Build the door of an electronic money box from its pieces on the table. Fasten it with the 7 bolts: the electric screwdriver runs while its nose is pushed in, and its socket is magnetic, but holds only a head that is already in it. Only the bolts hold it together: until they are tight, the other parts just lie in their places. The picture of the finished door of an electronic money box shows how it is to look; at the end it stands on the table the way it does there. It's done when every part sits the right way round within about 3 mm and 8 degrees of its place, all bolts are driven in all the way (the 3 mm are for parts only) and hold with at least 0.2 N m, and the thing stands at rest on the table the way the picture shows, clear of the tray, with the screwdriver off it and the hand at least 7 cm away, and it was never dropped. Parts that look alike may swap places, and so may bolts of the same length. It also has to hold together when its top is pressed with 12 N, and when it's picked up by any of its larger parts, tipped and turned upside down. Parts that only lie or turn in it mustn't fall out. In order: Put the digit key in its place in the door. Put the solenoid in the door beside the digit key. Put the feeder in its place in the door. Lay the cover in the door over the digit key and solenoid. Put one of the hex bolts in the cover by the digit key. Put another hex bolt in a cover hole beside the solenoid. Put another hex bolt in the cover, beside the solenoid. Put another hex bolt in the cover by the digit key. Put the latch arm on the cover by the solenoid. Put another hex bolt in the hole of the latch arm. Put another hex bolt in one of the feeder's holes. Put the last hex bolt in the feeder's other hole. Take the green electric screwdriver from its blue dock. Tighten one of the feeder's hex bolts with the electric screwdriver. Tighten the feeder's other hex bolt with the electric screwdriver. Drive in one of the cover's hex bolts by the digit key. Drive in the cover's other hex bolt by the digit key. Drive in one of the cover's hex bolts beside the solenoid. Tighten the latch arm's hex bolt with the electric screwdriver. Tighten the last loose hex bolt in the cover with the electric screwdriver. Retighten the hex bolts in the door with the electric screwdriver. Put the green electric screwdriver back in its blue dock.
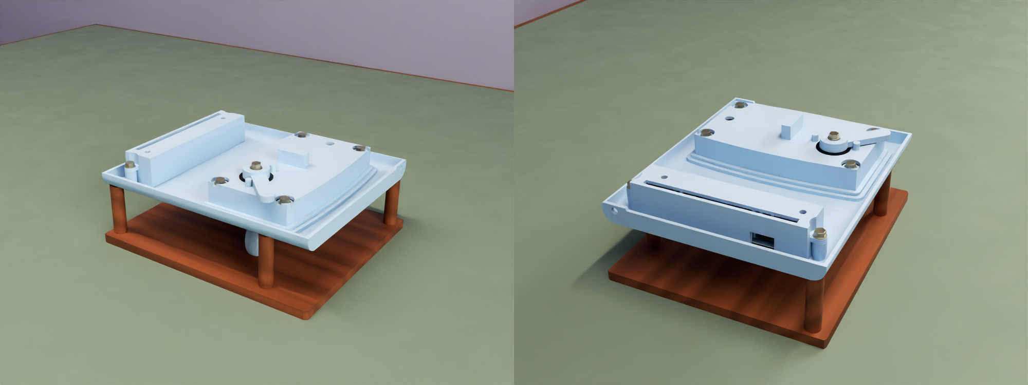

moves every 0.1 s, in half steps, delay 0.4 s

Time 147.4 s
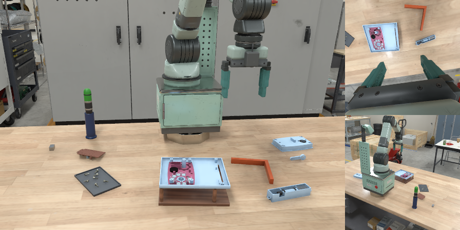C521 R549562455500600500599500511094e526467525

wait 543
R494502503500502500500
R485504506500504500500
R471510511500508500500
R456518515500514498500
R438526517498520498500
R423532522498524498500
R414536529498526498500
R408540536500530496500
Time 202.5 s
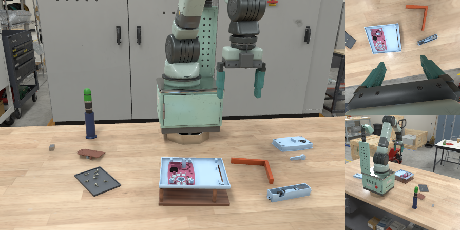C521 R545563457500600500600500507094e525467526

R407542540500532496500
R411542543498532498500
R411542545498534498500
R408542546498536498500
R411544545498536498500
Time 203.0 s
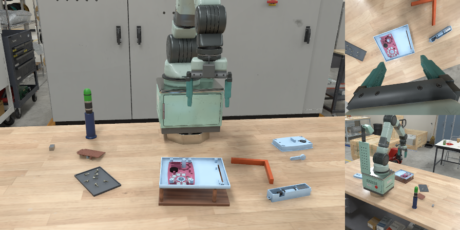C521 R524572464503600499599497484094e518464529

R413548545496536498497
R414552547496538498507
R418552549496538498500
R420554550498540500500
R421556546498540500500
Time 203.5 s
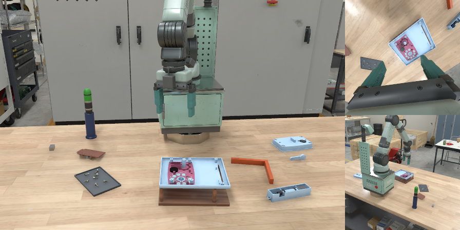C521 R502583475505600495589494455094e511463531

R421556546496540498500
R423552546496540498500
R425548544496538500500
R421550542496538500500
R421550540496540500500
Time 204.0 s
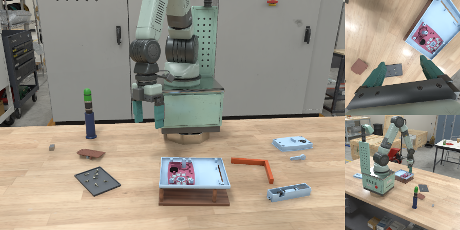C521 R480598488504599491567490427091e499466526

R421550540496540502500
R421550542496538502500
R419548545496540502500
R417546545496538500500
R411546543496538502497
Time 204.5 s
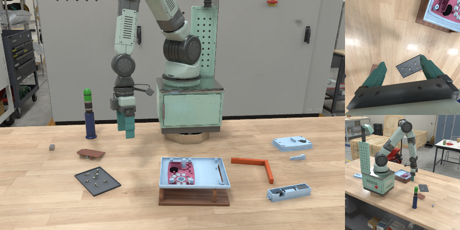C521 R460611499501599486538487408091e476474526

R409546544496538502500
R413544545496536502500
R421540544496532502500
R438534533498526502500
R457524523498518502500
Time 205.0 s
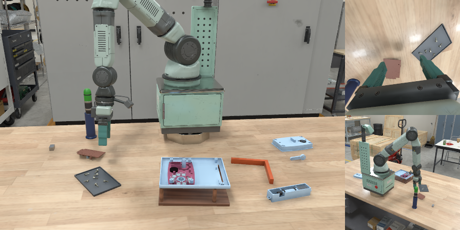C521 R438623510495599483505484401088e452485537

R470518515500512502500
R483510508500506500500
hold
hold
hold
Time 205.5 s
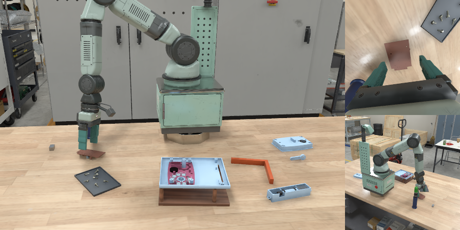C521 R422632519490598483482481404088e439495548

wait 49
R500502500500500502495
R502506500
R504512498
R504518498498500500496
R504520500498500500496
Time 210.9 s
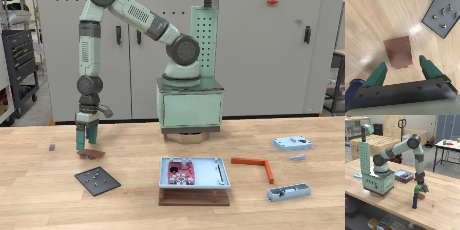C521 R421633520490598483480481404088e438497549

R502518502500498500496
R502516500500498500496
R500512500
R500510500
R500508500
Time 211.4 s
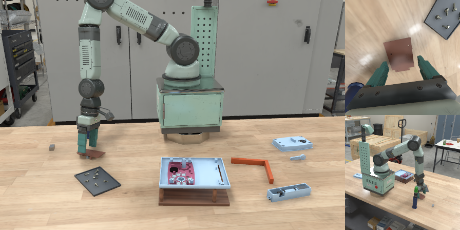C521 R421636520489598482480480404079e435500551

hold
R500502500
R500500500500500500496
hold
hold
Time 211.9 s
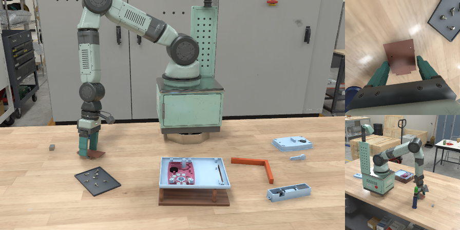C521 R422639520490598482481480404075e433503551

R500500500500500500496
hold
R500500500500500500496
hold
R500500500500500500496
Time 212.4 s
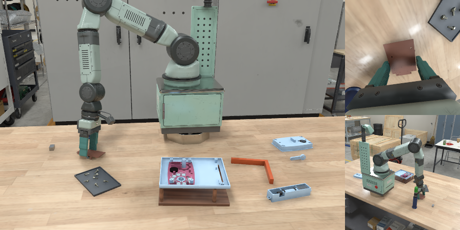C521 R422639520490598482481480404068e433503552

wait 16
R500498500
R500492502
R502484500
R507472495500496500500
R517460488502490500500
R530448479502482500500
R545440471502476498500
R556438462504470498500
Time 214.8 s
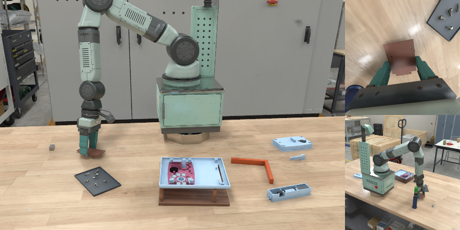C521 R422637520490598482481480404068e434502552

R563438457504466498500
R565440455504462498500
R568444453504462498500
R572450450506460499500
R570460449506460499500
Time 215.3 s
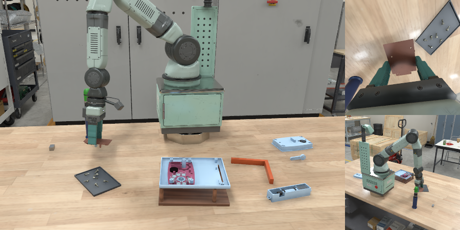C521 R432623513493598482501482402068e446488543

R568468451504460498500
R568476451504462500500
R570480451504460500500
R570486449504460500500
R568490451504460500500
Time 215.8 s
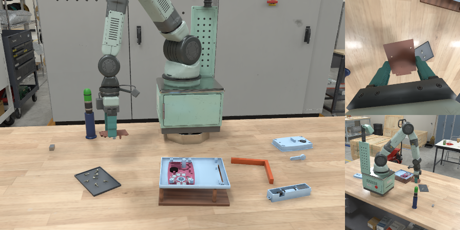C521 R450610500500599486534486407068e468476530

R566496451504460502500
R568500451504460502500
R571506453504462502500
R572508452504462502500
R568514451504462502500
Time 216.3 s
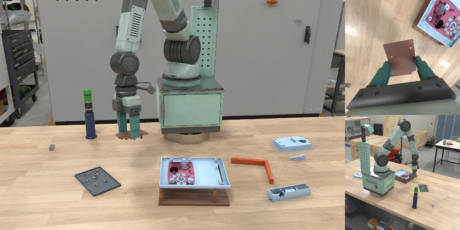C521 R468606487504599490565490424068e483473522

R566516451504460502500
R566522453504460502500
R563524455502460502500
R563528457502462502500
R563528457502462504500
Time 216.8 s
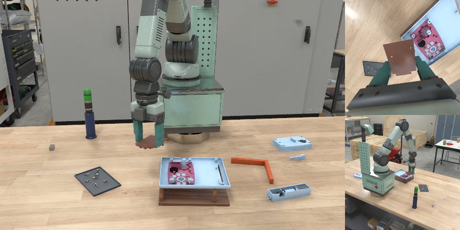C521 R485608475504600495587494451068e496476512

R557526460502466504500
R548524465502472502500
R535518474502478502500
R524512483500484502500
R515506488
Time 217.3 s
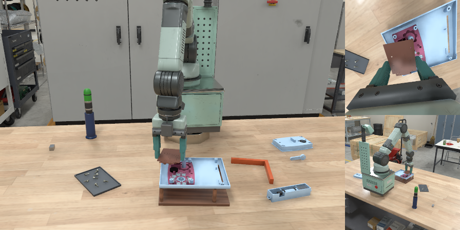C521 R502615463502600499599498484068e506483502

R507504495500496500500
hold
hold
hold
hold
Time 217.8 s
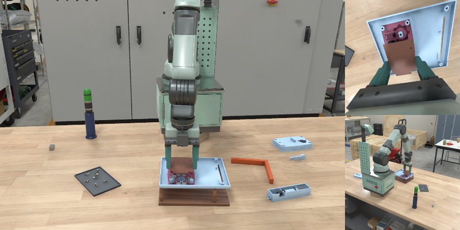C521 R509618458500600499600500498068e512488498

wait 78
R500502500
R500504500
R502508500
R502510500
R502512500
R500512500
R500512502
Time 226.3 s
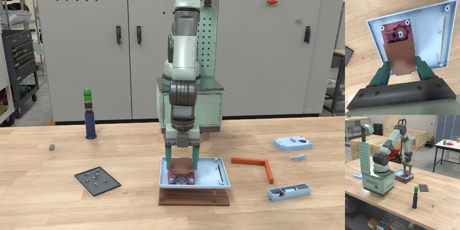C521 R509619458500600500600500499068e512489497

R500512502
R500510502
R500510500
R500510500
R498510500
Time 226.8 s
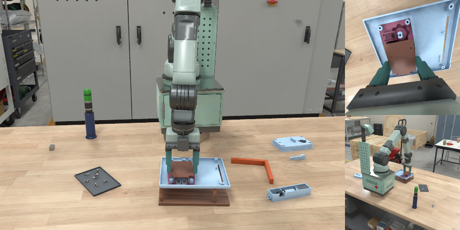C521 R509623458500600500600500499068e512491495

R498508500
R500508498
R502508498
hold
R500502498
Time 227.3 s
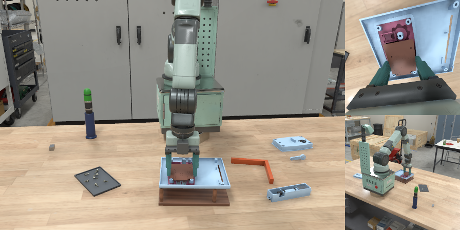C521 R509625458500600500600500499068e512493494

hold
hold
R500500500500500500500
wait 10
R500500498500500500514
R500500498500500500506
hold
hold
R500498502
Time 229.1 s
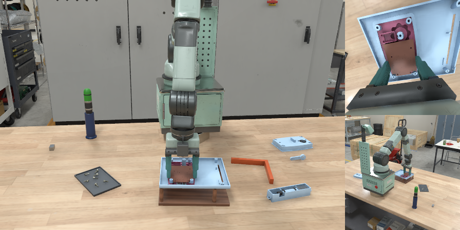C521 R509626458500600500600500499068e512494493

R500492502
R500484502
R500474502
R500474502
R500480500
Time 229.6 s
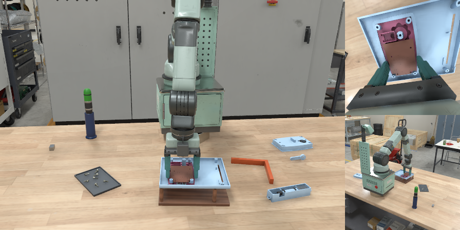C521 R509626458500600500600500499074e512494493

R500488500
hold
hold
hold
hold
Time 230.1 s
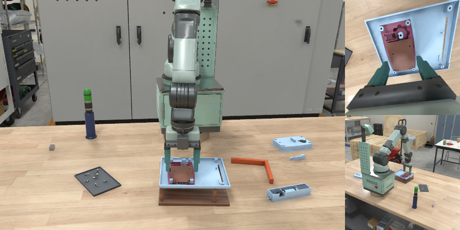C521 R509620458500600500600500499074e512490496

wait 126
R498500502
R489500507500504500500
R476496514500508500500
R461494524500514500500
R446492532500518500500
R427492544500524500500
R414490551500528500500
